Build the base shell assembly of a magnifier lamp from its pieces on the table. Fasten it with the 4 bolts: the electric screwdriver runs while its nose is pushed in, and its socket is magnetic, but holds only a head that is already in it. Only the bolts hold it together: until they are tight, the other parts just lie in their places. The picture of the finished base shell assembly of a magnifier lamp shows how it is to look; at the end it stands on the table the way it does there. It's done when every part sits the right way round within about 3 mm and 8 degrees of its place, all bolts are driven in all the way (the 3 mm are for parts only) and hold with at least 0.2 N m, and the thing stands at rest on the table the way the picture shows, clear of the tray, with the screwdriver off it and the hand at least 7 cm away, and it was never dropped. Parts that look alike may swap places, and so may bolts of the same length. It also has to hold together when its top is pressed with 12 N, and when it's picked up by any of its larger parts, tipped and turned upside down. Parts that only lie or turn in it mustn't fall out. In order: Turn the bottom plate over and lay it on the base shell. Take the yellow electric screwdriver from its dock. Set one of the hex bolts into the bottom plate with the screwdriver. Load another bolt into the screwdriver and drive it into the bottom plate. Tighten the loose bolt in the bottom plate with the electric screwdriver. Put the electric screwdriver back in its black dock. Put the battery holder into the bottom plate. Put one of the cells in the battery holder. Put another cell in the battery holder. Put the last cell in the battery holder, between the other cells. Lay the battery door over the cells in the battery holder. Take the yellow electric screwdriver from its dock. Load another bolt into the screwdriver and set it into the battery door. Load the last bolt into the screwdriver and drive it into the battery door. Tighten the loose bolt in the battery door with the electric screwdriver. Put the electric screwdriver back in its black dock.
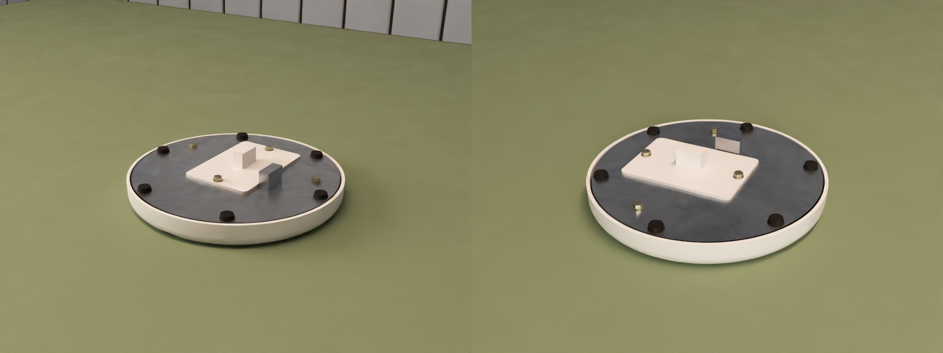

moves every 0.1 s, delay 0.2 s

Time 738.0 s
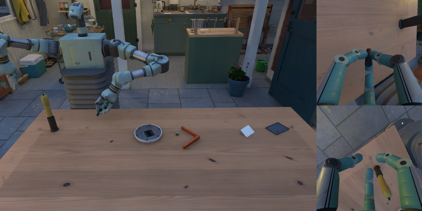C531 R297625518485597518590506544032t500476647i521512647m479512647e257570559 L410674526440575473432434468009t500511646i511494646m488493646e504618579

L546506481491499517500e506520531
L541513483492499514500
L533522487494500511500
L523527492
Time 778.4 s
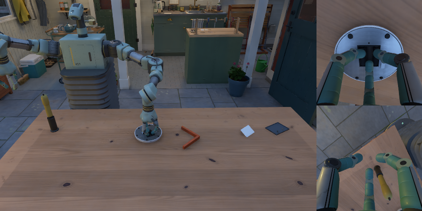C531 R296625518485597518590506544032t500476647i521512647m479512647e258571559 L483688492500600499444499417019t500518647i515491646m485491646e493617562

Lt500501500
hold
hold
Li501500501
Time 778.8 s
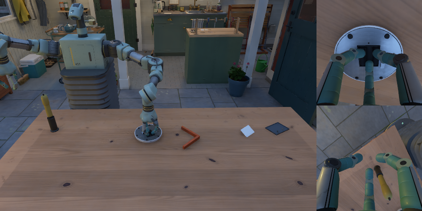C531 R296625518485597518590506544032t500476647i521512647m479512647e258571559 L483688492500600499444499417020t500517647i516491647m485491646e493617562

hold
Lt500500499
Li501499501
hold
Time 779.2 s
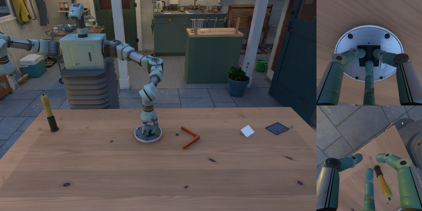C531 R296625518485597518590506544032t500476647i521512647m479512647e258571559 L483688492500600499444499417019t500518647i515492647m485491646e493617562

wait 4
Li501498501
hold
Lt500500501
hold
Li502498501
hold
Li502498501
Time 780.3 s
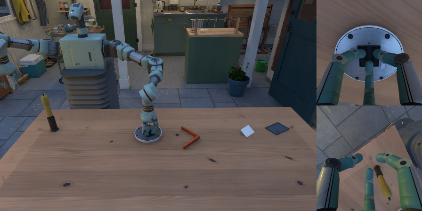C531 R296625518485597518590506544032t500476647i521512647m479512647e258571559 L484688492500600499444500417019t500518647i515492647m485491646e493617562

hold
hold
Li501498501
hold
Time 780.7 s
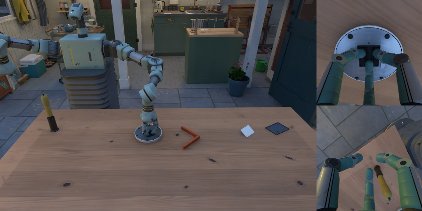C531 R296625518485597518590506544032t500476647i521512647m479512647e258571559 L483688492500600499444500417019t500517647i515491647m485491646e493617562

hold
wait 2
Li501499501
hold
Lt500500499
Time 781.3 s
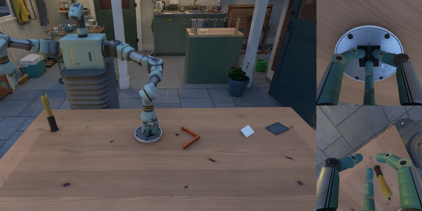C531 R296625518485597518590506544032t500476647i521512647m479512647e258571559 L483688492500600499444499417019t500517647i515491647m485491646e493617562

hold
hold
hold
Lt500500501
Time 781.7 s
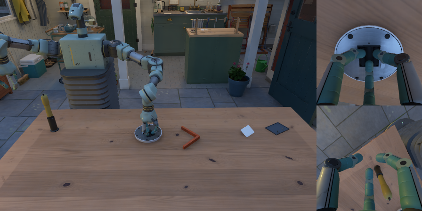C531 R296625518485597518590506544032t500476647i521512647m479512647e258571559 L483688492500600499444500417019t500517646i515491647m485491646e493617562

hold
hold
hold
hold
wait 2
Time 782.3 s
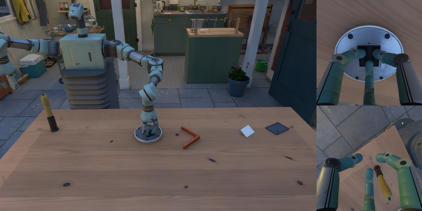C531 R296625518485597518590506544032t500476647i521512647m479512647e258571559 L483688492500600499444500417019t500517647i515491647m485491646e493617562

hold
R500498501 L500499502t500501500
R500495501 L499495502
R500491501 L499488502
R500488502 L499477501
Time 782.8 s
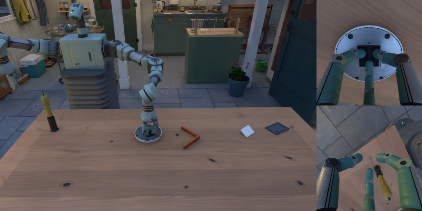C531 R296625518485597518590506544032t500476647i521512647m479512647e258571559 L483688492500600500444500417019t500518647i515491647m485491646e493617562

R500488502 L500470501i500500499
R500491502 L500471501t500499500i499501499
L500478501
L500487500
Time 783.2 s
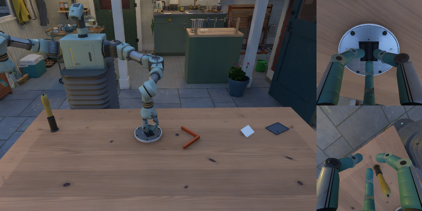C531 R297622518485597518590506544032t500476647i521512647m479512647e258569560 L483683492500600500444500417020t500518647i516490647m485491646e494614563

hold
L500497501
hold
hold
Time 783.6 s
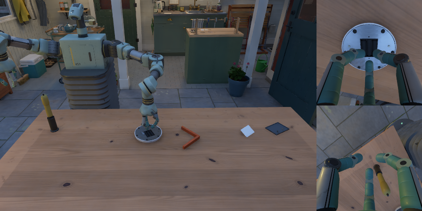C531 R297621518485597518590506544032t500476647i521512647m479512647e259568560 L484678492500600500444500417019t500517647i515491647m485491646e494611563

hold
L499498501
B500501500
B500505500
B500512500
B500519500
B500526500
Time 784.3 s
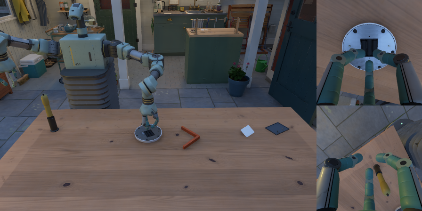C531 R297621518485597518590506544032t500476647i521512647m479512647e259568560 L484677492500600500444500417019t500517647i515491647m485491646e494611563

B499532501
B499538501
B499544500
B500549500
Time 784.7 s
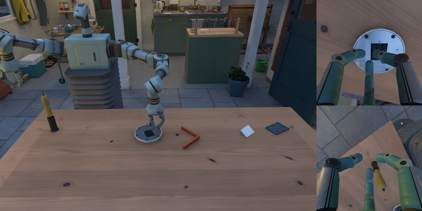C531 R307621518485597518590505544032t500476647i521512647m479512647e269568560 L493677492500600500444500417019t500517647i515491647m485491646e504611563

B500554500
B500558501
B499563501
B499567501
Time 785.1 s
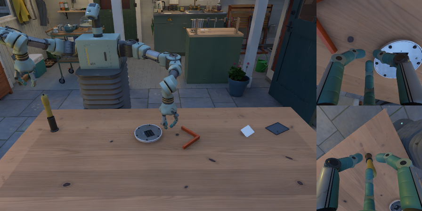C531 R326621518485597518590505544032t500476647i521512647m479512647e288568560 L512677493500600500444500417019t500517647i515491647m485491646e523611563

B499570500
B500572500
B499574501
B499576501
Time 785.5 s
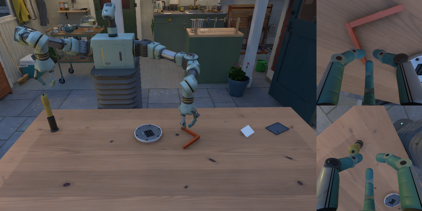C531 R352621518485597518590506544032t500476647i521512647m479512647e314568560 L539677493500600500444500417019t500517647i515491647m485491646e549611563

B499577501
B500577501
B499576501
B499575500
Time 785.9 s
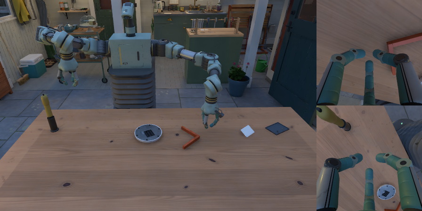C531 R379621518485597518590506544032t500476647i521512647m479512647e344568560 L565677493500600500444500417019t500517647i515491647m485491646e579611564

B499573500
B500571501
B499568501
B499565501
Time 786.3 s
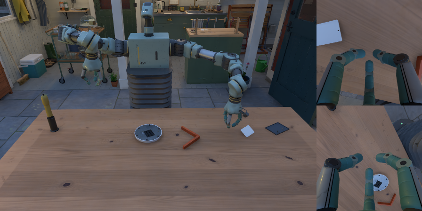C531 R413621518485597518589506544032t500476647i521512647m479512647e374568560 L600678494500600500444500417019t500517647i515491647m485491646e610611564

B499562500
B500557500
B500552500
B499547501
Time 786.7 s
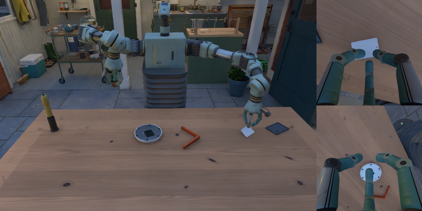C531 R440621518485597518589506545032t500476647i521512647m479512647e401568560 L627678495500600500444500417019t500517647i515491647m485491646e636611565

B499542501
B500536500
B500529500
B500523500
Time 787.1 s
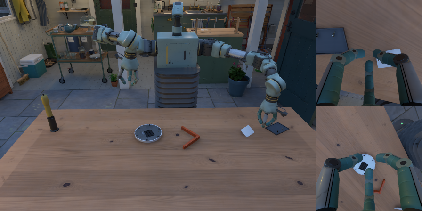C531 R459621518485597518589506545032t500476647i521512647m479512647e420568561 L646678495500600500444500417019t500517647i515491647m485491646e656611565

B500516500
B500510500
hold
hold
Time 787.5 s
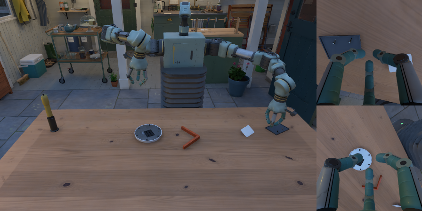C531 R469621518485597518589506545032t500476647i521512647m479512647e430568561 L656678495500600500444500417019t500517647i515491647m485491646e665611565

hold
hold
hold
hold
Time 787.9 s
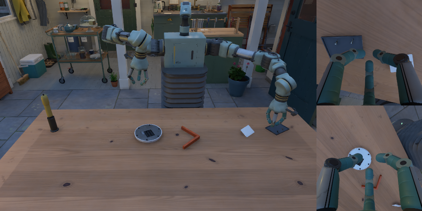C531 R470621519485597518589506545032t500476647i521512647m479512647e431568561 L657677495500600500444500417019t500517647i515491647m485491646e666611565

hold
hold
hold
hold
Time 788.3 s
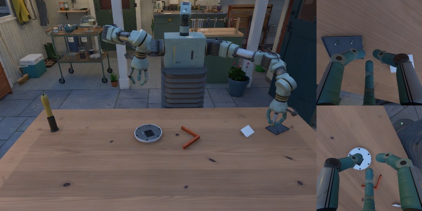C531 R470621519485597518589506545032t500476647i521512647m479512647e431568561 L657678495500600500444500417019t500517647i515491647m485491646e666611565

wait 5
Lt500502500i501500500m499499500
Lt500513504i511494504m489493504
Lt500532506i530483506m470482506
Lt500552502i546473502m454473502
Lt500550496i545474496m455474496
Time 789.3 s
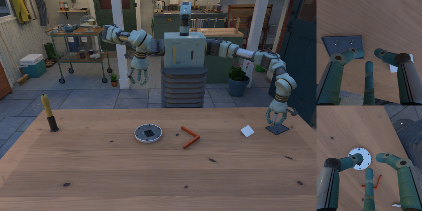C531 R470621519485597518589506545032t500476647i521512647m479512647e431568561 L657678495500600500444500417033t500525649i521488649m479488649e666611565

hold
Lt500516495
Lt500506498
hold
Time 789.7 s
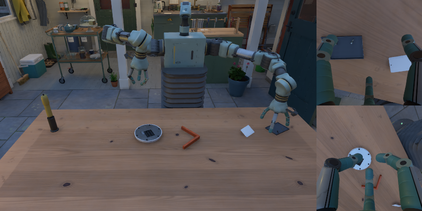C531 R470621519485597518589506545032t500476647i521512647m479512647e431568561 L657678495500600500444500417142t500579648i568461648m432460648e666611565

Lt500499500
hold
Lt500499500
L498499502500498500500t500498501i498501501m502501501
L494499502499495499500t500490503i488507504m512507504
L488500504498488499500t500481505i476514506m524514506
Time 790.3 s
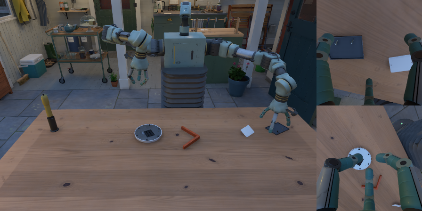C531 R470621519485597518589506545032t500476647i521512647m479512647e431568561 L657678495500600500444500417142t500581646i571459647m429459647e666611565

L477502506495478498500t500471504i462522504m538522504
L467504509493467498500t500475502i467519501m533519501
L457506511491457497500t500475498i468518494m532519494e501518504
L451507512489451498500t500485496i483510493m517510493
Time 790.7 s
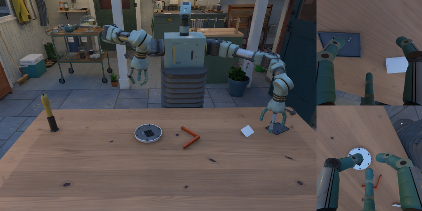C531 R470621518485597518589506545032t500476647i521512647m479512647e431568561 L655678496501600499451499413114t500568650i555468652m445468652e667612566

L448508513488447499500t500474488i478513483m522513483
L448508513487447500500t500481490i488507488m512507488
L452507512487451501500t500507498i517490499m483490499
L458505510488458501500t500507498i515492495m485492495
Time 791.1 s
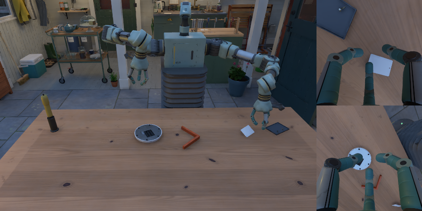C531 R470621519485597518589506545032t500476647i521512647m479512647e431568561 L639681499508599488504488401032t500534647i516490644m484490644e668618568

L470503508491469502500t500505491i514492494m486492494
L480501506494480502500
L491500503497490501500
L496500502499496500500t500499497
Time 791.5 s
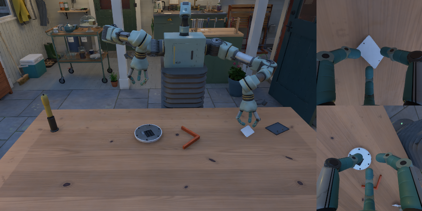C531 R470621518485597518589506545032t500476647i521512647m479512647e431568561 L625683502515597480551475418043t500532639i524486635m476486635e664623565

Lt500501500
hold
Lt500501500
hold
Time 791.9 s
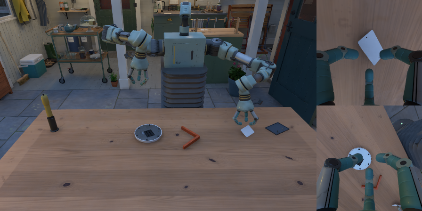C531 R470621519485597518589506545032t500476647i521512647m479512647e431568561 L623683503516596479559474423046t500530632i527485633m473485632e663625564

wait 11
L499498501
hold
hold
hold
hold
hold
hold
hold
L500499501
L500504501
L500511501
L499519501
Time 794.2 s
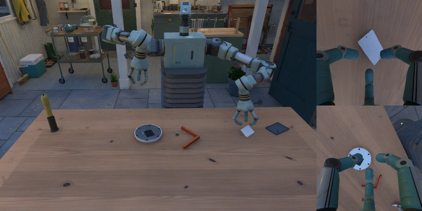C531 R470621519485597518589506545032t500476647i521512647m479512647e431568561 L623683503516597479559474423046t500531632i527485633m473485632e663625564

L498524501500501500500
L498522500
L499518499
L502511496
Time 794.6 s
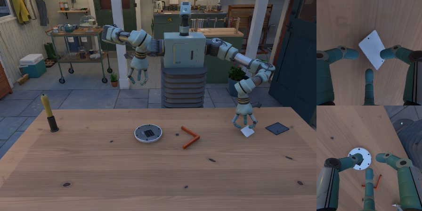C531 R470621519485597518589506545032t500476647i521512647m479512647e431568561 L622689503516597480559474423046t500531632i527485633m473485632e662627564

L505506493
L507501490500500501500
L509498490501500501500t500498500i497502500m503501500
L508493490503500503500t500499500i498501499m502501499
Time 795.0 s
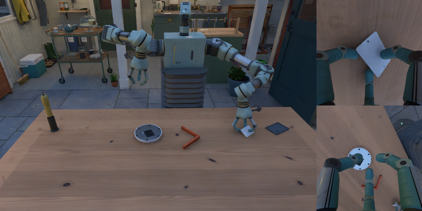C531 R470621519485597518589506545032t500476647i521512647m479512647e431568561 L623694501516597480558474423046t500531632i527485633m473485632e661630564

L507489491505500504500t500499500i497502499m503502499
L506486491508500506500t500499499i498501499
L506486491510500507500
L507487490512500509500
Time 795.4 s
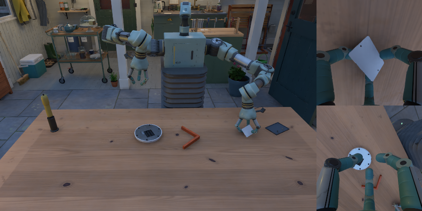C531 R470621519485597518589506545032t500476647i521512647m479512647e431568561 L626692498513598483559479422042t500530632i525486632m475486632e661629564

L508489489513500510500t500498500i498501500m502501500
L509492488513500510500
L510495488513500510500t500498500i498501500m502501500
L508501490511500508500t500498500i498501500m502501500
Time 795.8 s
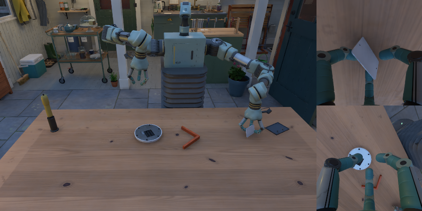C531 R470621518485597518589506545032t500476647i521512647m479512647e431568561 L628689494503600497560496420039t500529632i523487632m477487632e658626560

L506506494508500507500
L503511497505500504500i499500500m501500500
L502513498t500502501i503498501m497498501
L503513497500500499500t500504501i506497501m494497501
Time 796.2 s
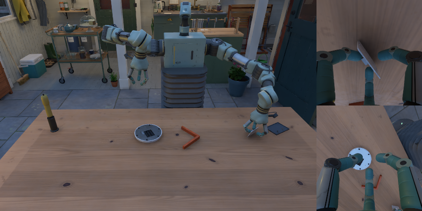C531 R470621518485597518589506545032t500476647i521512647m479512647e431568561 L630690491493599510560512421034t500526632i521488632m479488631e653624554

L505510494498500498500t500504501
L507506492497500498500
L509502491
L507496492497500498500
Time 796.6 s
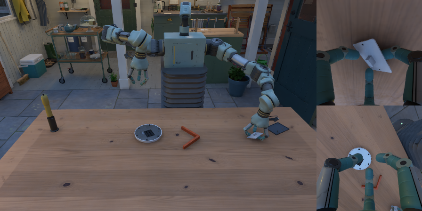C531 R470621519485597518589506545032t500476647i521512647m479512647e431568561 L631694490493599510560512421044t500530633i526485632m474485632e650626553

L505489494497500498500
L500480499495500496500
L498472503494500496500t500499500i499500500m501500500
L496471506494500496500i497501499m503501499
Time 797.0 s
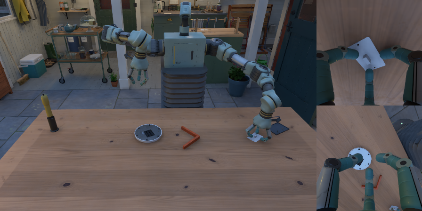C531 R470621518485597518589506545032t500476647i521512647m479512647e431568561 L634693487495600507560509420046t500531633i527485633m473485632e649626552

L496475506495500496500i497502499
L497484504i500500501m500500501
Li501499501m499500501
hold
